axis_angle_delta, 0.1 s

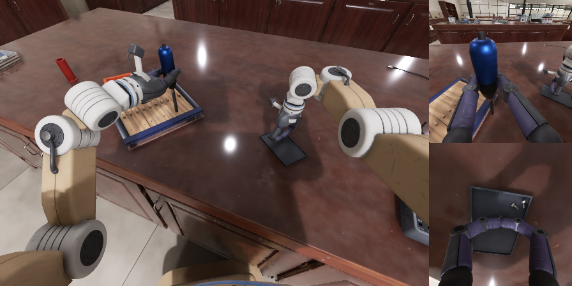R 521 -310 8, 0 0 -100, 43 -90 0, 0, tips 0 -7 128, 0 6 129. L 583 20 264, 77 -61 -21, -61 -79 5, 14, tips 0 -9 150, 0 -39 157. Base. Head -8 50. Camera 106 -12 535, 63 -9 -77, -14 -99 0

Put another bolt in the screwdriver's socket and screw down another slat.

right position: 0.0 0.1 0.4; rotation: 0.45 0.89 -0.03 0.1; thumb: 0.0 1.4 -1.0; index: 0.0 -2.2 -1.7
left position: 0.0 0.0 0.0; gripper: 0.0; thumb: 0.4 -4.9 -4.1; index: -0.4 6.5 -1.9
base: 0.0 0.0 0.0
head: 0.1 0.0
